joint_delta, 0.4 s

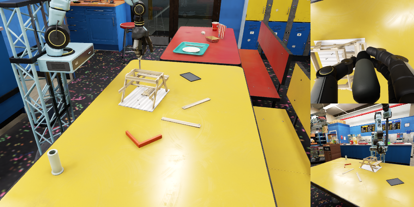R joints -24 15 -5 128 4 37 -54, 515 170 245, 0 2 -100, 35 94 2, 24, tips 0 -22 175, 30 18 177, 0 26 177, -30 95 177. Torso joints 511. Base. Camera 826 -1326 729, -12 86 -49, 99 14 -1

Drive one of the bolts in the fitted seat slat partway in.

R548505557490481512236485t500523490i500481492m500478491r500500500 B500500500
